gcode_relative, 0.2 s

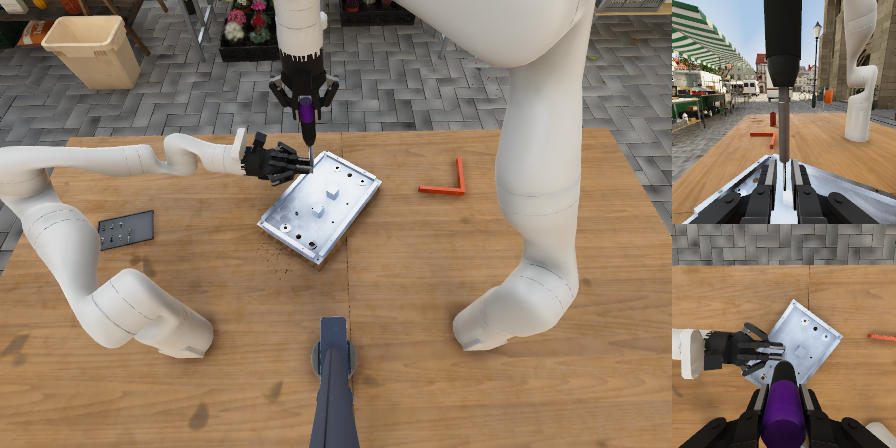R 444 45 328, 0 1 -100, 0 -100 -1, 31. L 447 70 150, -9 -99 -5, -100 9 0, 15. Camera -94 -2 808, 49 -1 -87, -2 -100 0

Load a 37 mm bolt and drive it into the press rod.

T1 G91 G1 X0.0 Y0.0 Z0.0 A0.0 B0.0 C0.0 S0.5
T2 G91 G1 X1.2 Y11.7 Z0.8
